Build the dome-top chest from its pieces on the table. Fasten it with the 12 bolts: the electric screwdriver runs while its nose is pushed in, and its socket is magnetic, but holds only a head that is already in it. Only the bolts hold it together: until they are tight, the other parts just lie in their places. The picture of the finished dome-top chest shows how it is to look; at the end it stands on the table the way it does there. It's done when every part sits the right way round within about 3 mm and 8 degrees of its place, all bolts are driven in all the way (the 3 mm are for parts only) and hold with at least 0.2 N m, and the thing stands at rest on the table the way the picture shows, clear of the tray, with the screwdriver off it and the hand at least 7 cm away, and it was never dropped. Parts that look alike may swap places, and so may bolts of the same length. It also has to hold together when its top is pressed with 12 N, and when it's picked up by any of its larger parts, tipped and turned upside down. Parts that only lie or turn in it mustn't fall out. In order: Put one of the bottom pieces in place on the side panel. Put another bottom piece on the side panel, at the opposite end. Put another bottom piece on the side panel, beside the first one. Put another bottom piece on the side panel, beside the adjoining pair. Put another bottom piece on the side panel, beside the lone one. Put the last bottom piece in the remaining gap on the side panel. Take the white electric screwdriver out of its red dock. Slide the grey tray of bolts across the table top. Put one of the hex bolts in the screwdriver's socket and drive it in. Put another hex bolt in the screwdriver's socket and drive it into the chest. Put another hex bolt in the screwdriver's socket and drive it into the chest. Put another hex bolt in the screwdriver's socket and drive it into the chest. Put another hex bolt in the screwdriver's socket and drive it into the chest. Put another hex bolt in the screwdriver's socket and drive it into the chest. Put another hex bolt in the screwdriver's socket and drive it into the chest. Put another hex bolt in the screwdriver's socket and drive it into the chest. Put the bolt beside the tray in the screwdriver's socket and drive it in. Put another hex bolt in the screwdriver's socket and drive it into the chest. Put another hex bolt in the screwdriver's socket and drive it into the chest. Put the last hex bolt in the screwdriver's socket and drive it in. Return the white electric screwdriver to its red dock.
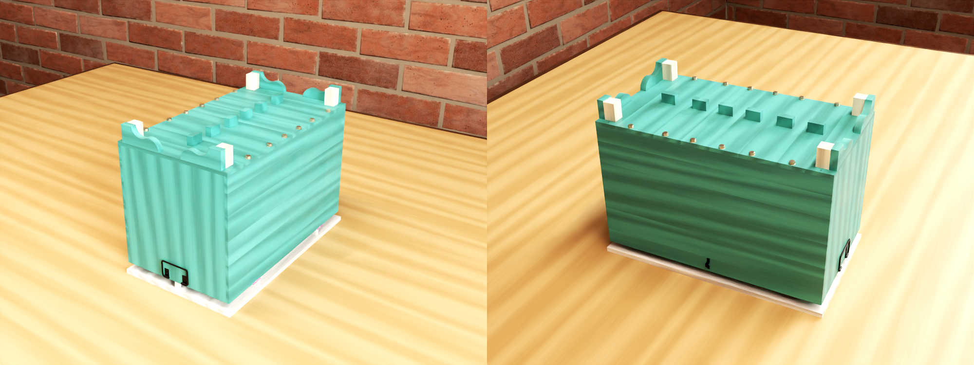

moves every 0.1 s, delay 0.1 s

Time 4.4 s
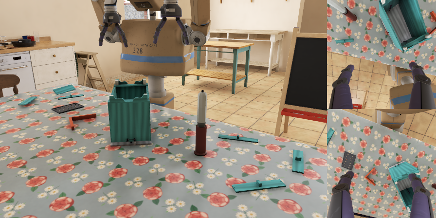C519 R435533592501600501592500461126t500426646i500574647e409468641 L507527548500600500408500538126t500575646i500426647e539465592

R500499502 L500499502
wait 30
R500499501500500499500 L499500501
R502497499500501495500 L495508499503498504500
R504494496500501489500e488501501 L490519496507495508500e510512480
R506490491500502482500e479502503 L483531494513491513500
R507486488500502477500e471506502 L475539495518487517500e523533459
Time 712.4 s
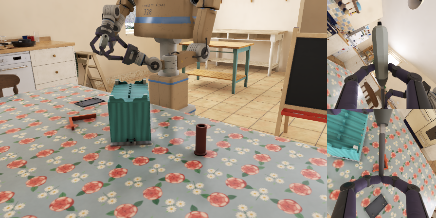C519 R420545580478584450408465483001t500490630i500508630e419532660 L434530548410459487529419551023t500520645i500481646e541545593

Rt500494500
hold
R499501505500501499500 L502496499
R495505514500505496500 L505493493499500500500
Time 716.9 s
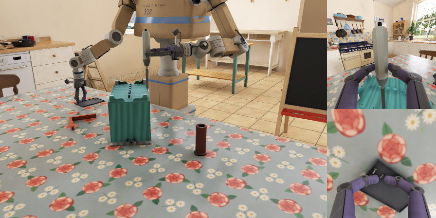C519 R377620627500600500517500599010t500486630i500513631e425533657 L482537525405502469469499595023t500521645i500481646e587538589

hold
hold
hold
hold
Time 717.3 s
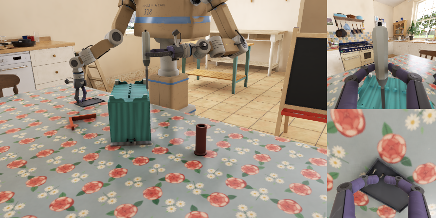C519 R377620627500600500517500599010t500486630i500513631e425533657 L482538525405502469469499595023t500521645i500481646e586538589

hold
hold
hold
hold
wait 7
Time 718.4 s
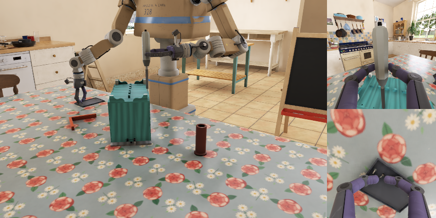C519 R377620627500600500517500599010t500486630i500513631e425533657 L482538525405502469469499595023t500521645i500481646e586538589

L501499501
hold
L501500501
hold
L500500502
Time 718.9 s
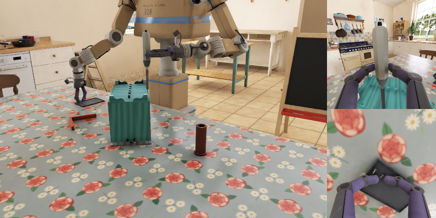C519 R377620627500600500517500599010t500486630i500513631e425533657 L482538525405502469469499595023t500521645i500481646e586538589

hold
L500499502
L500499502
hold
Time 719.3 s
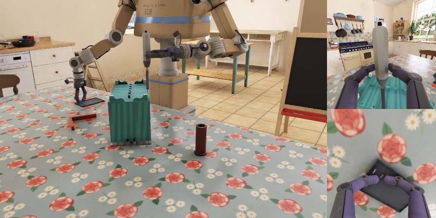C519 R377620627500600500517500599010t500486630i500513631e425533657 L482539525405502469469499595023t500521645i500481646e586538589

L500499502
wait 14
L500498502
L500501502
L500503502
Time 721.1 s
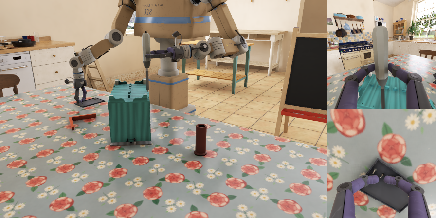C519 R377620627500600500517500599010t500486630i500513631e425533657 L482539525405502469469499595023t500521645i500481646e586539589

L500505502
L500504502
L501506502
L501505501
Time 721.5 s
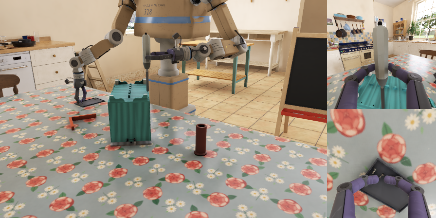C519 R377620627500600500517500599010t500486630i500513631e425532657 L482541525405501469469499595023t500521645i500481646e586539590

hold
L500503501
hold
hold
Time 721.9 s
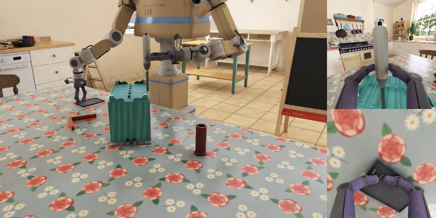C519 R377620627500600500517500599010t500486630i500513631e425532657 L482541525405501469469499595023t500521645i500481646e586539590

hold
hold
hold
L501503502
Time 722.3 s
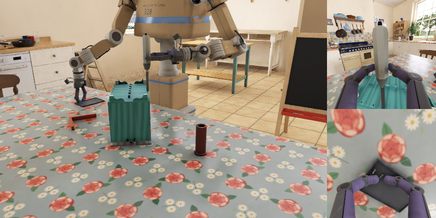C519 R377620627500600500517500599010t500486630i500513631e425532657 L482541525405501469469499595023t500521645i500481646e586539590

L501504502
hold
hold
hold
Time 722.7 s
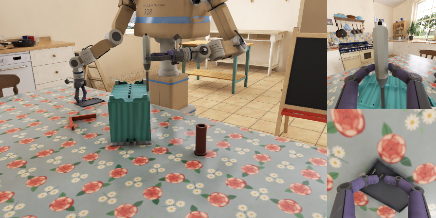C519 R377620627500600500517500599010t500486630i500513631e425532657 L482542525405501469469499595023t500521645i500481646e586539590

L500504501
hold
hold
hold
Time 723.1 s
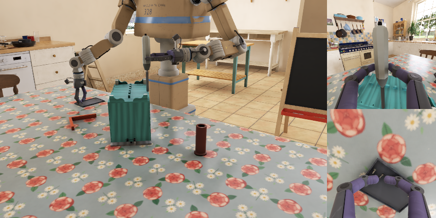C519 R377620627500600500517500599010t500486630i500513631e425532657 L482542525405501469469499595023t500521645i500481646e586539590

L501504502
hold
hold
L501504501
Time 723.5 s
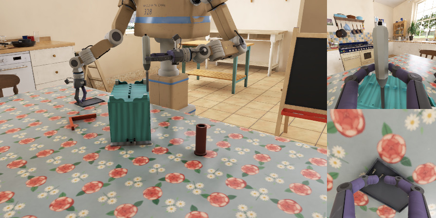C519 R377620627500600500517500599010t500486630i500513631e425532657 L482542525405501469469499595023t500521645i500481646e586539590

hold
hold
hold
L501504502
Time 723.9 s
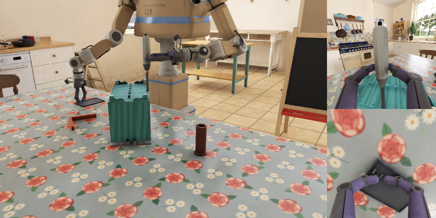C519 R377620627500600500517500599010t500486630i500513631e425532657 L482542525405501469469499595023t500521645i500481646e585539590

hold
hold
L501504501
hold
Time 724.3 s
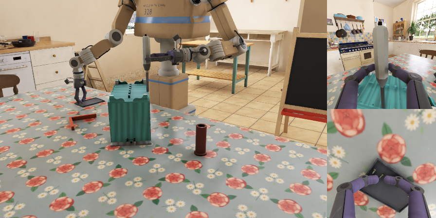C519 R377620627500600500517500599010t500486630i500513631e425532657 L482542525405501469469499595023t500521645i500481646e586539590

hold
L501504502
hold
Li500538479
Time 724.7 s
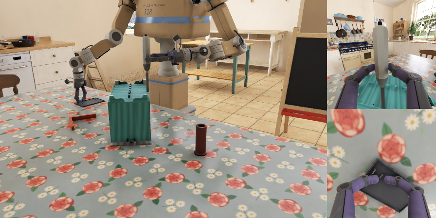C519 R377620627500600500517500599010t500486630i500513631e425532657 L482542525405501469469499595023t500521645i500481646e585539590

L501504501
hold
hold
L501504502
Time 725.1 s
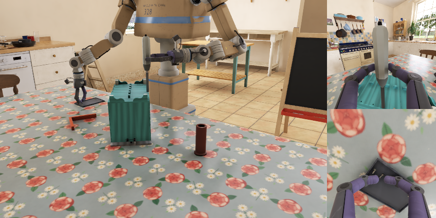C519 R377620627500600500517500599010t500486630i500513631e425532657 L482542525405501469469499595023t500521645i500481646e585539590

hold
hold
hold
R501501502 L501504501
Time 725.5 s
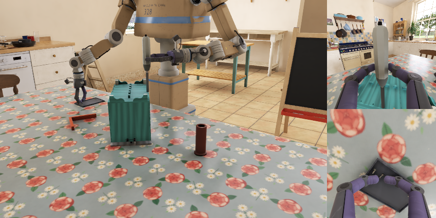C519 R377620627500600500517500599010t500486630i500513631e425532657 L482542525405501469469499595023t500521645i500481646e585539590

R501503502
R501505502 Lt500472487i500536481
R500504501 Li500532485
R500503501 Lt500471486i500535482
